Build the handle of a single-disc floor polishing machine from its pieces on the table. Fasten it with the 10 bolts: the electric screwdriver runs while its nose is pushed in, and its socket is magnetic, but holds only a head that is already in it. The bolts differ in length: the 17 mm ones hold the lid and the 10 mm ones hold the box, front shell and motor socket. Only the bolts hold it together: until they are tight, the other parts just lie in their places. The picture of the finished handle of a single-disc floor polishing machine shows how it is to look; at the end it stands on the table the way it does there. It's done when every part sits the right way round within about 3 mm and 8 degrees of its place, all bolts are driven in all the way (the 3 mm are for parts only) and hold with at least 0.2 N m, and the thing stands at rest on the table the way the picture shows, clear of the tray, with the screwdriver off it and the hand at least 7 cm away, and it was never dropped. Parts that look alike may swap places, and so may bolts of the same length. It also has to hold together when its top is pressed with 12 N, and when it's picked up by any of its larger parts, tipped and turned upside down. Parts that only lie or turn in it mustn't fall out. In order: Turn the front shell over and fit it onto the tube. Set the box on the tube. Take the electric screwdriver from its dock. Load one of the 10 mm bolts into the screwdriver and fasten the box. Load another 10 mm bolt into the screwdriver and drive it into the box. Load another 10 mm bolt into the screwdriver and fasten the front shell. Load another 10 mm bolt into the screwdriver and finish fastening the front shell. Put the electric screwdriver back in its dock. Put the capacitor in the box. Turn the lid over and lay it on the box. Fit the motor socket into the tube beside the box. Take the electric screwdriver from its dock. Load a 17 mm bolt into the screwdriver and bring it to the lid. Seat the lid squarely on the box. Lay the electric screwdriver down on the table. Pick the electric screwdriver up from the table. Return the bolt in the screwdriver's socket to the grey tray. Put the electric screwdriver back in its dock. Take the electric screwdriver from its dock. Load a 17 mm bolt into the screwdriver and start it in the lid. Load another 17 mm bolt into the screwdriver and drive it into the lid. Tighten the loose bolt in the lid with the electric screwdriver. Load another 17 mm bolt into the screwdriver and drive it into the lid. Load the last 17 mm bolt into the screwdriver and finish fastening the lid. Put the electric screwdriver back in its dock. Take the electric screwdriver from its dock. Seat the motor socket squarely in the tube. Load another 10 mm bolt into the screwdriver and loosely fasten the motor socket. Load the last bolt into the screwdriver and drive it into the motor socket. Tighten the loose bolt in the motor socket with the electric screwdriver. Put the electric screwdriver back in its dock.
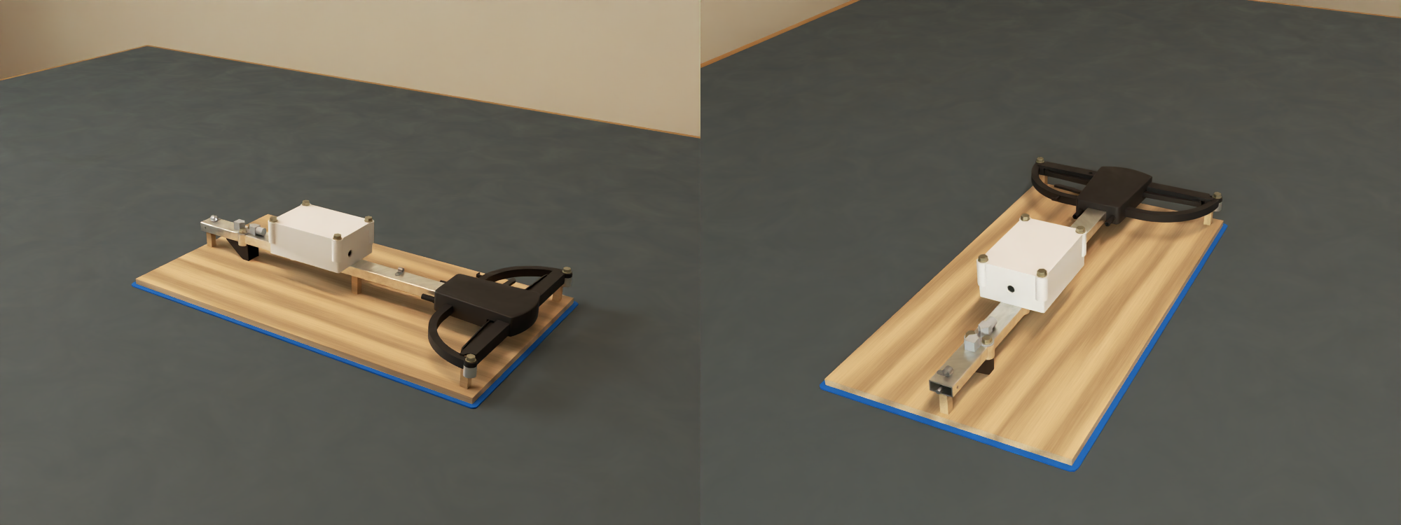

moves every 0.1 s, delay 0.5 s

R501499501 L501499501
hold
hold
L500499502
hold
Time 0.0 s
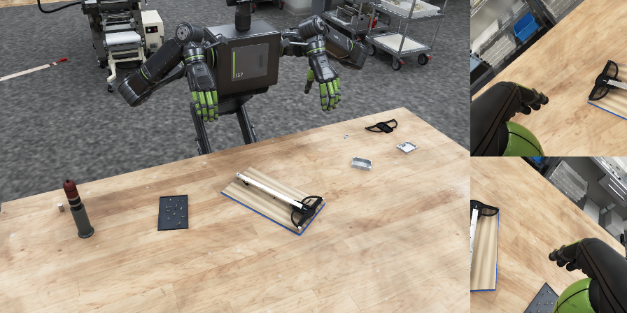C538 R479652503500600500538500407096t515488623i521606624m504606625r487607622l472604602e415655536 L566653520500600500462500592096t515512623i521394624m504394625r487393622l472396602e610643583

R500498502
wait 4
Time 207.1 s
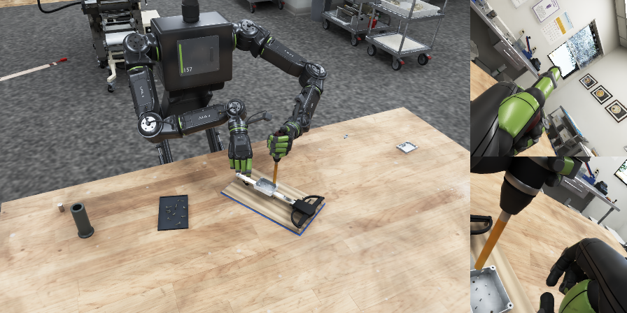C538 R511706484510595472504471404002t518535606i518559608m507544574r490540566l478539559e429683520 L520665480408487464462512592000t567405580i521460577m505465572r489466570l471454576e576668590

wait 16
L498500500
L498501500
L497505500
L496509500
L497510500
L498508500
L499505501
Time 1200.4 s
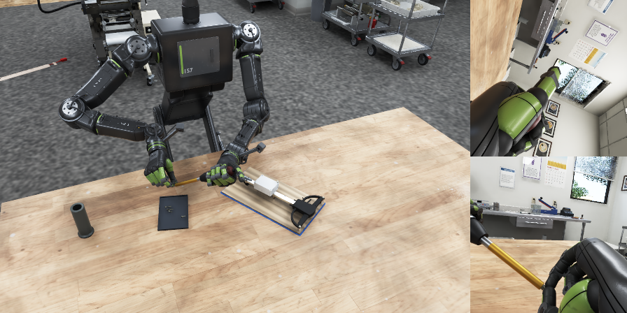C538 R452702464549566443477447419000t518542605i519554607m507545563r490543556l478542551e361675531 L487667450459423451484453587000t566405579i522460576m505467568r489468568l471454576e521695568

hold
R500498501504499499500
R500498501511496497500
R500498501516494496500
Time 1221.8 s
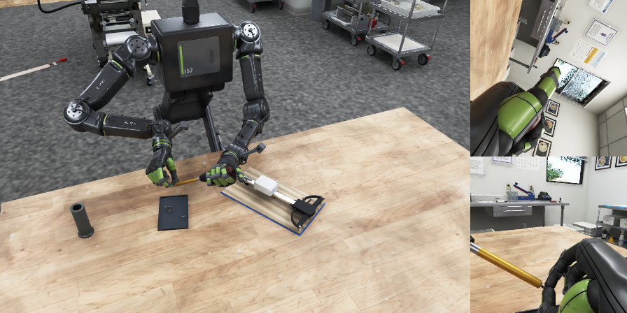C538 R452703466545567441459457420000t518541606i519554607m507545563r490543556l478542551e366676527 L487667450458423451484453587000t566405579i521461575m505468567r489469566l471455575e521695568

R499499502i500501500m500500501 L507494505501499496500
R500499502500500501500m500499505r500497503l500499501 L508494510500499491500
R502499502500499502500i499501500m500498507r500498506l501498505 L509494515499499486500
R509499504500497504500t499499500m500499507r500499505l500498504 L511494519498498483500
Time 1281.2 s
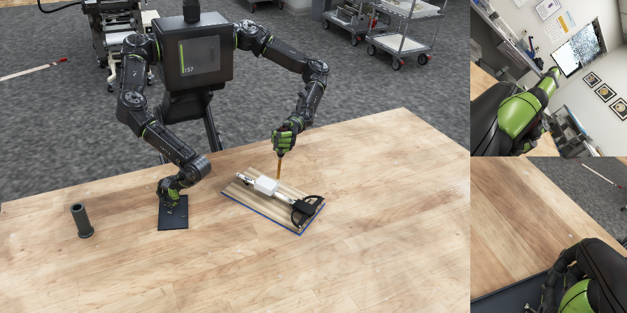C538 R444727470486598485427500568000t518541605i520554607m507545563r490543556l478542551e418654506 L522663481408490463462511592000t567406579i521462575m505469566r489470565l472457575e579665592

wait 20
R500495501
R500491501499500500500
R500486502496503500500
R499483503491507501500
R498485503486513502500
R498489504481518502500e487490498
R499491505478520501500
R498492507477522500500
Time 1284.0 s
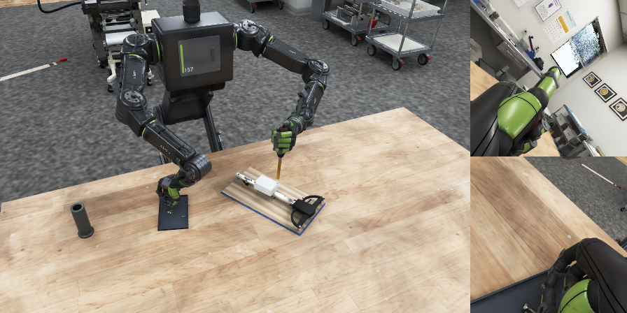C538 R444725470486598484427501569000t518541605i520554607m507545563r490543556l478542551e417652505 L522663481408490463462511592000t567406579i521462575m505469566r489470565l472457575e579665592

R499491506477523497500
R500491506478523496500
R501490505479524495500
R501490505480525494500
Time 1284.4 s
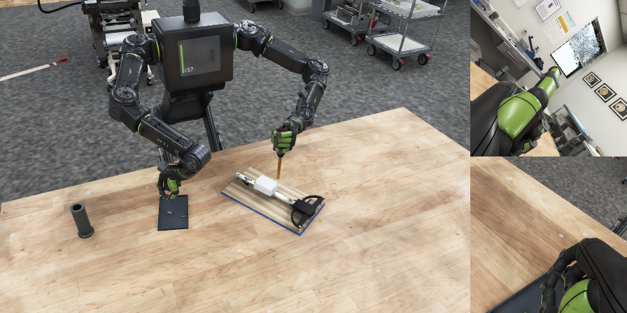C538 R444719470478591465443517580000t518541605i520554607m507545563r490543556l478542551e411648504 L522663481408490463462511592000t567406579i521462575m505469566r489470565l472457575e579666592

R502490506480525492500
R502490506481525491500e488493501
R502491506482525490500
R502492505483525490500
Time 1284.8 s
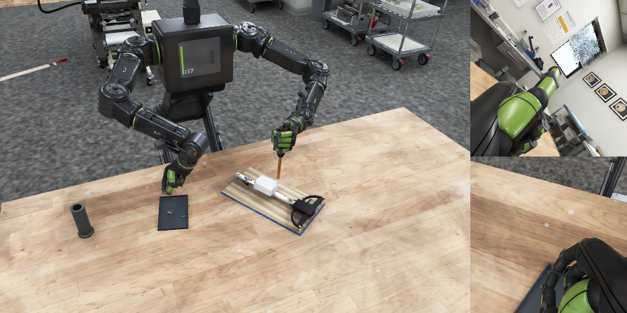C538 R443715472467577446472546584000t518541605i520554607m507545563r490543556l478542551e404646504 L522663481408490463462511592000t567406579i521462575m505469566r489470565l472457575e579665592

R503493504484526489500t501505498
R504492504484526487500
R503493503485525487500
R503494503486525486500
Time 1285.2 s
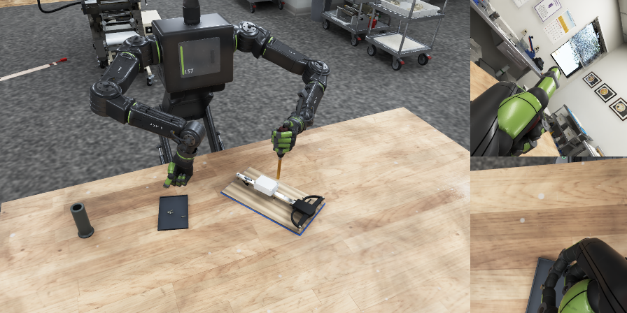C538 R444710474452565440513572568000t518541605i520554607m507545563r490543556l478542551e398644505 L522663481408490463462511592000t567406579i521462575m505469566r489470565l472457575e579665592

R503495502487525485500
R503496502487525484500
R503498501488525484500
R503499500488525483500e488503504
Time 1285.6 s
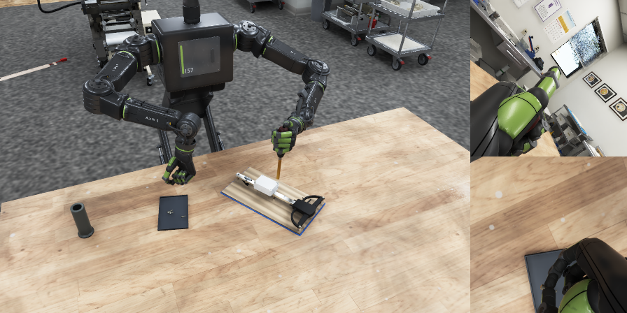C538 R445708475443561445544579542000t518541605i520554607m507545563r490543556l478542551e393644506 L522663481408490463462511592000t567406579i521462575m505469566r489470565l472457575e579665592

R503500499489525482500
R503501499490524481500
R502502498490524481500
R502502496490523480500
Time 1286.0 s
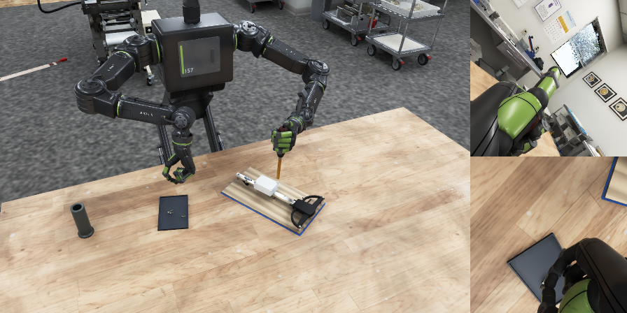C538 R447706476438565456570571506000t518541606i520554607m507545563r490543556l478542551e387645507 L522663481408490463462511592000t567406579i521462575m505469566r489470565l472457575e579665592

R502503495490523479500 L498499499501500501500
R501504495491522478500 L495499497501499504500
R500505494491521477500 L489500493503498508500
R499506494491521477500 L483501488504497512500
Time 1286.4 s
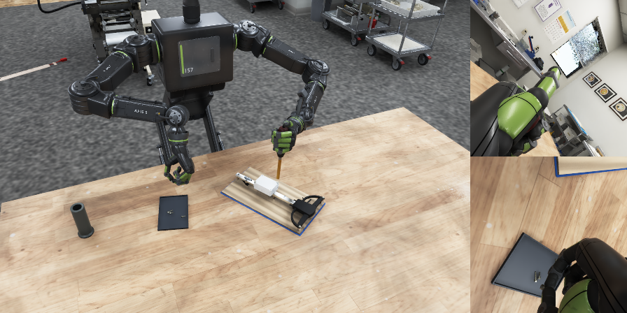C538 R448707476443575467582548468000t518541606i520554607m507545563r490543556l478542551e381648509 L522663481408490463462511592000t567406579i521462575m505469566r489470565l472457575e579665592

R499506494492520476500 L479502484505497516500
R499506493492519475500e487513510 L477503482506497518500
R497505493492518475500 L477502481505497518500
R497504495492517474500 L477502481505498519500
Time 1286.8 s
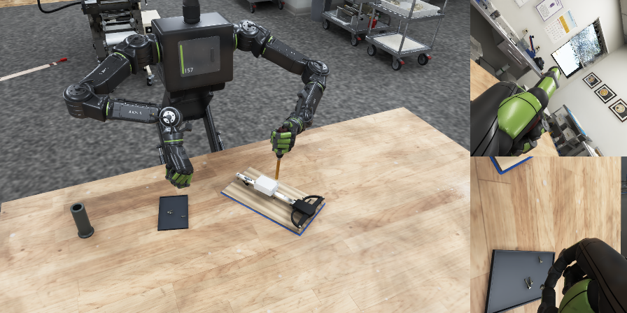C538 R450710473462588473574512434000t518541606i520554607m507545563r490543556l478542551e375654513 L520663479409485461460507591000t567406579i521462575m505469566r489470565l472457575e577669591

R496502494492516473500 L477501481505499519500
R496502495492515472500 L477502482505499519500
R495498496492514471500 L477502482504499519500
R494493498492512471500 L477502483504500519500
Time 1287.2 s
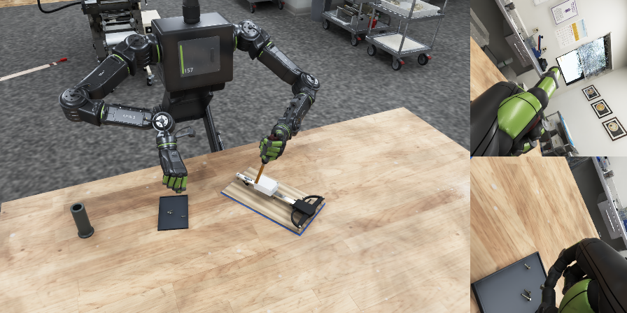C538 R450713470483594470554483417000t518541606i520554607m507545563r490543556l478542551e369660518 L512664472416468457457491590000t567406579i521462575m505469566r489470565l472457575e564684585

R493487499492511471500e488507515 L476501483503501519500
R495482500492509472500 L477502482503501519500
R499481499493507476500t501505497i500495497 L478502482503501519500
R503484499495505482500 L480502483502502518500
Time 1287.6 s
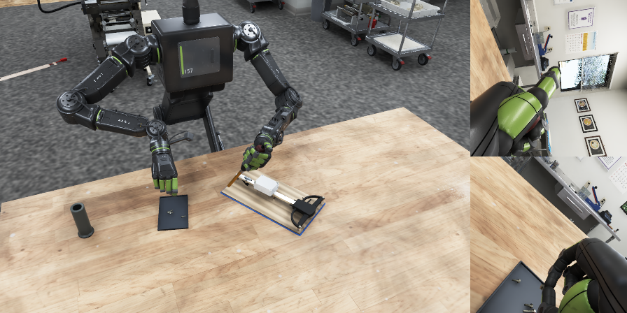C538 R450714467513591461522458412000t518541606i520554607m507545563r490543556l478542551e363667525 L503664463428449453461474588000t567406579i521462575m505469566r489470565l472457575e547694578

R506487499497503489500 L483500487501502514500
R508491499498501495500 L489500491501501509500e487490487
R507495500 L495499496501500505500
R503497501
